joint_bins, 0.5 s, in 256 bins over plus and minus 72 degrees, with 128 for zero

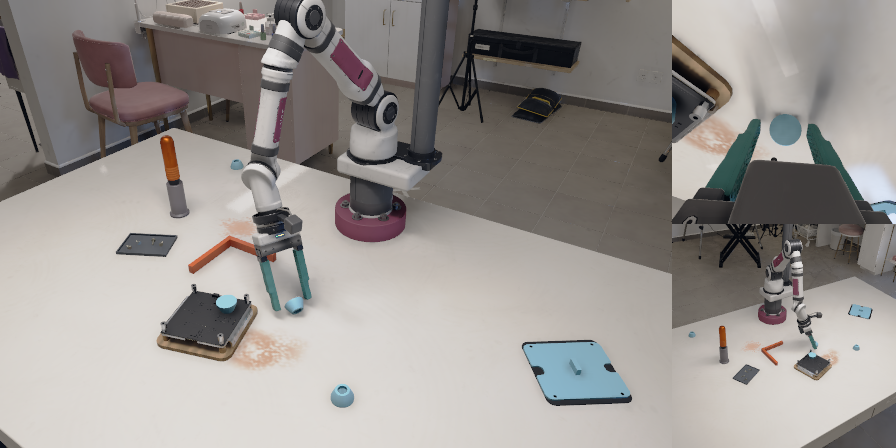R joints 11 38 126 61 29 33, 354 29 787, 18 37 -91, -89 45 0, 54. Camera 973 529 1455, -71 -46 -53, -54 84 0

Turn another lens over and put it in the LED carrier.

128 129 129 133 127 125 102
